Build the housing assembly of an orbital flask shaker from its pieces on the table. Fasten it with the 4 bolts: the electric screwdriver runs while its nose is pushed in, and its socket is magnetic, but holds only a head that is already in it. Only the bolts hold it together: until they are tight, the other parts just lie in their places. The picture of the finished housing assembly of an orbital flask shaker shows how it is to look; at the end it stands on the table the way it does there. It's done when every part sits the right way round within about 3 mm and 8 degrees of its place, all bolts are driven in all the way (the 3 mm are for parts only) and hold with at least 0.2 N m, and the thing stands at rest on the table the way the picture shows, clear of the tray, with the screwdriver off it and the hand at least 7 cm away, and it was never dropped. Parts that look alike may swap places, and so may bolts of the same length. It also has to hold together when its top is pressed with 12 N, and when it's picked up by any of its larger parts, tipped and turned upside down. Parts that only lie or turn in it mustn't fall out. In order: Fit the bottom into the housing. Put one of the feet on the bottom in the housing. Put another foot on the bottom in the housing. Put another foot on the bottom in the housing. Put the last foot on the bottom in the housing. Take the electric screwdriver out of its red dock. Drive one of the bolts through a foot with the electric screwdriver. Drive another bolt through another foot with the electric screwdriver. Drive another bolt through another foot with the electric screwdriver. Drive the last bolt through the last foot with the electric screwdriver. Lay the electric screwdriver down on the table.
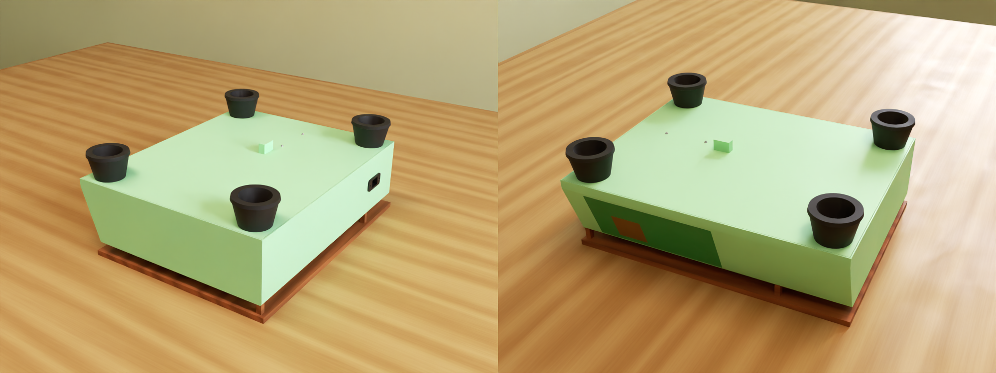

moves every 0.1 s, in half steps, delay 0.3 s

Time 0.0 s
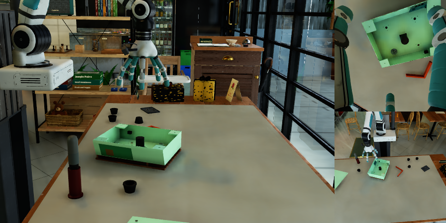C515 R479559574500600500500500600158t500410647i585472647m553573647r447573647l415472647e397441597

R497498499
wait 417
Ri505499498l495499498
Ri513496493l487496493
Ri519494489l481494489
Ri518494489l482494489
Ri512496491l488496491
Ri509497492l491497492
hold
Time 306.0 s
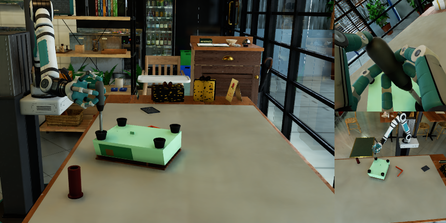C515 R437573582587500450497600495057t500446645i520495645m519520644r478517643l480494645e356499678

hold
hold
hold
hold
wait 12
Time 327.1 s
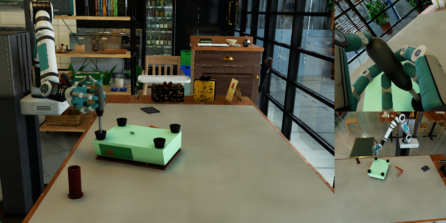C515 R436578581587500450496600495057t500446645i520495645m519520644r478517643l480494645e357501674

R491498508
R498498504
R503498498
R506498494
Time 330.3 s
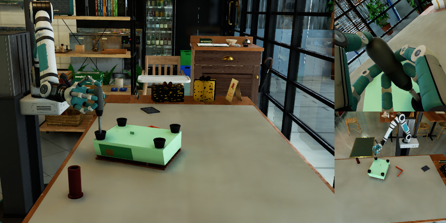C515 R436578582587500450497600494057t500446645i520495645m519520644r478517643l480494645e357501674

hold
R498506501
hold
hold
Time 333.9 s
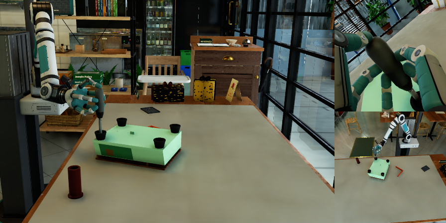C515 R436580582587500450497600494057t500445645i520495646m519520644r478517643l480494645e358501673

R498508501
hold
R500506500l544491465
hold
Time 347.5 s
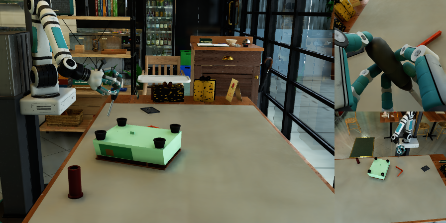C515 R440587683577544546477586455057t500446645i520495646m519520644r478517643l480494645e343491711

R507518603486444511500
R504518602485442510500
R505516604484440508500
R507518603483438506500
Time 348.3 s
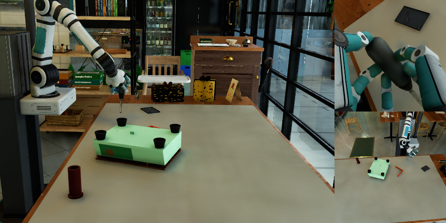C515 R441598729512568573515571431057t500446645i520495646m519520644r478517643l480494645e359492708

R508518604479442497500
R505522604480444494500
R505526604481446493500
R504526602482448490500
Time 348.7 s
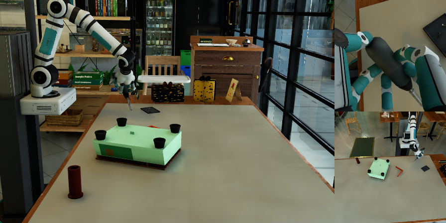C515 R442603752481578559546560435057t500446645i520495646m519520644r478517643l480494645e372496714

R503526598481450489500
R502526592484454489500
R506526587485460488500
R507528567489470490500
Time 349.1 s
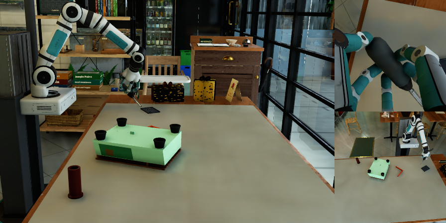C515 R442610774466587534574548452057t500446645i520495646m519520644r478517643l480494645e383502727

R503528538494482494500
R501522516498492497500
R499508503499498498500
hold
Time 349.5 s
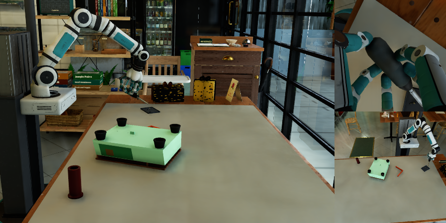C515 R444617791465592515587538470057t500446645i520495646m519520644r479517643l480494645e389508738

hold
hold
hold
hold
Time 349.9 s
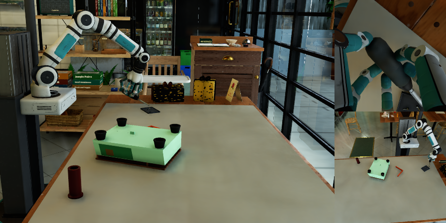C515 R444619792465593513588537471057t500446645i520495646m519520644r478517643l480494645e389509739

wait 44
R497496495
R491498487501498497500
R489500479501496497500
R487500475
R491502479500496500500
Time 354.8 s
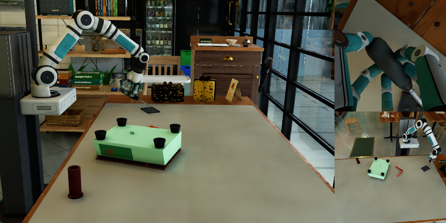C515 R443620791466593513589537472057t500446645i520495646m519520644r478517643l480494645e388509739

R499506484
R505508490
R506508494
R505504497
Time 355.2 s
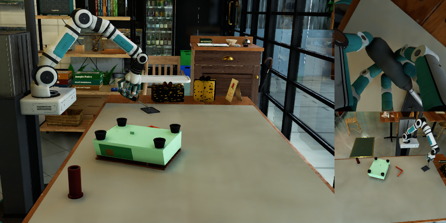C515 R442621787466593512589537474057t500446645i520495646m519520644r478517643l480494645e388508737

R505500497
R504496495
R502496496
R504496495
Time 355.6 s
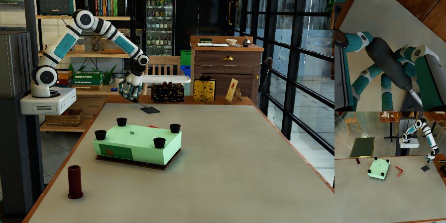C515 R444623786466593512589537474057t500446645i520495646m519520644r478517643l480494645e389509737

R508496495
R512496492
R515496493
R515496493
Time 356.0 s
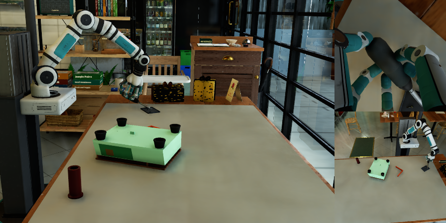C515 R445622785466593512589537474057t500446645i520495646m519520644r478517643l480494645e390509737

R513496491
R512496490
R509496492
R508496502499506498500
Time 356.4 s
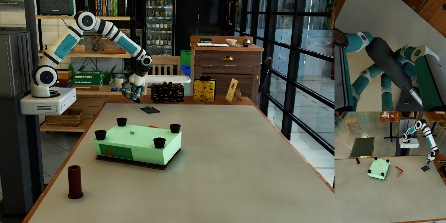C515 R448622784465593512589537474057t500446645i520495646m519520644r478517643l480494645e392510737

R511496514499516498500
R514496522502524499500
R516496521502526499500
R514494515500520500500
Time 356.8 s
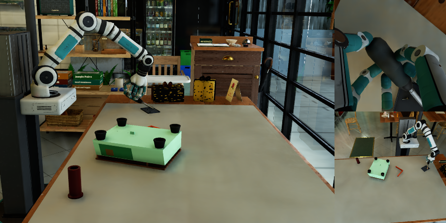C515 R451622785467593514588536469057t500446645i520495646m519520644r478517643l480494645e393511737

R508496505
R504498495501502497500
R505498485
R507496481
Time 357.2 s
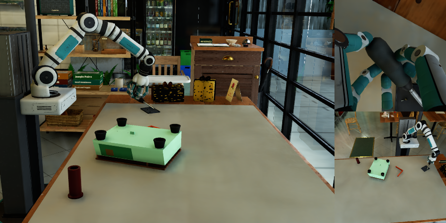C515 R454622788469593518583536457057t500446645i520495646m519520644r478517643l480494645e394512738

R507494481500500500500
R507494481
R507496481
R507496481
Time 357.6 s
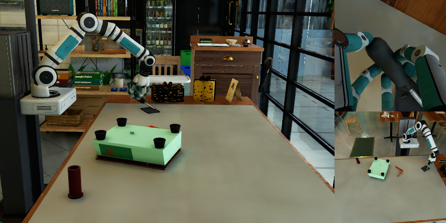C515 R456622785469593519583536457057t500446645i520495646m519520644r478517643l480494645e395512736

R505496482
R506496480
R506496480
R505496482
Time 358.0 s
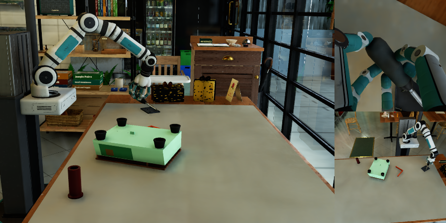C515 R458622782469593519583536457057t500446645i520495646m519520644r478517643l480494645e396512735

R503498491
R500498496
R496496493500498500500
R496496491500496500500
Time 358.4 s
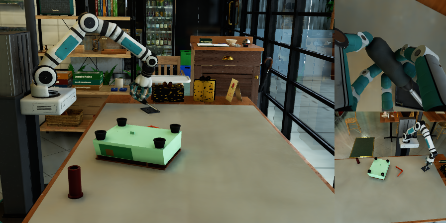C515 R459622779469593519583536457057t500446645i520495646m519520644r478517643l480494645e396513734

hold
R502498499497500499500
R505498504496502500500
R508498509492504503500
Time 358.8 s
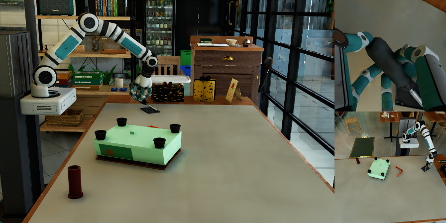C515 R459622777469593518583536458057t500446645i520495646m519520644r479517643l480494645e396512733

R509498511492506503500
R508498509492504503500
R507498507492504503500
R506498506494504502500
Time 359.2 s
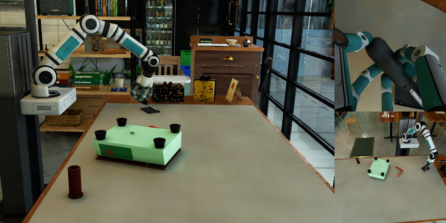C515 R460623780467593515581536454057t500446645i520495646m519520644r478517643l480493645e398515736

R506500501
R506502498500502496500
R507502500503508491500r538495482
R508502505507514486500
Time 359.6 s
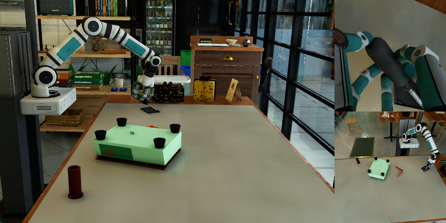C515 R462623781466593512579535450057t500446645i520495646m519520644r478517643l480493645e400517737

R510506508511522481500l544492466
R512508511514526477500
R512506511514528474500
R511504510513526472500
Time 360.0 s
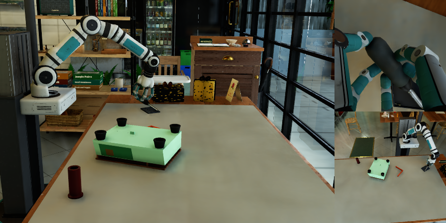C515 R463625783476595520576531443057t500446645i520495645m518520644r478516643l480493645e397514736

R506504506514522474500
R505504504515518476500l544493466
R507504503515518476500
R507502503515518476500
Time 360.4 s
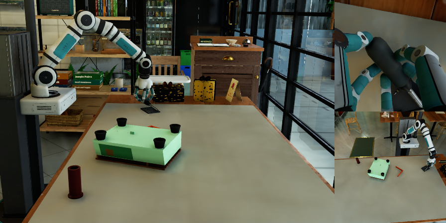C515 R466627787501594533568523431057t500446645i520495645m518520644r478516643l480493645e391508733

R506500501515516476500
R504500500516514478500
R504500500516514480500
R503500498513512482500
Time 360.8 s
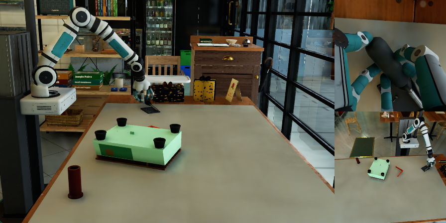C515 R468628789519589541563520425057t500446645i520495645m518520644r477516643l480493645e385504732

R501500497509508487500
R499498498
R497498499m464490480
R497498499
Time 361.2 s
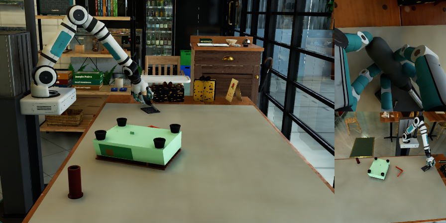C515 R469628790534582546559520422056t500446645i520495645m518520644r478516643l480493645e383503731

R494492499503498501500
R492484498505496504500
R491480497508494505500
R491480497507494503500r539495482
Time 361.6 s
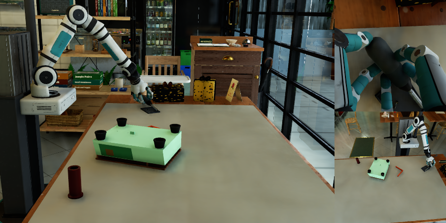C515 R468627790534581547559520422056t500446645i520495645m518520644r478516643l480493645e383503731

R487480501505496504500l544493465
R484478508505496504500
R482478509504494502500
R480480510504494502500
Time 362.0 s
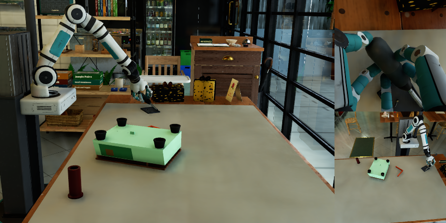C515 R466624790530580551561525425057t500446645i520495645m518520644r477516643l480493645e381501729

R487486506
hold
hold
Ri456497465
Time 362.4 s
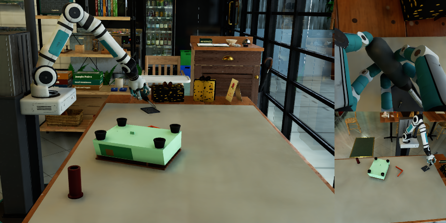C515 R463620792526580554563528428057t500446645i520495645m518520644r477516643l480493645e379500728

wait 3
Rt499530491
Rt499530491
Rt499530491
Rt499530491
Rt499530491
Rt499530491
Rt499530491
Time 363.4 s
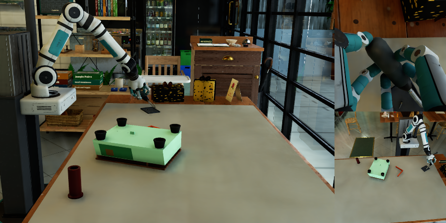C515 R463620792526580554563528428057t500446645i520495645m518520644r477516643l480493645e379500728

Rt499530491
Rt499530491m465490480
Rt499530491
Rt499530491
Rt499530491r539494481
Rt499530491
Rt499530491
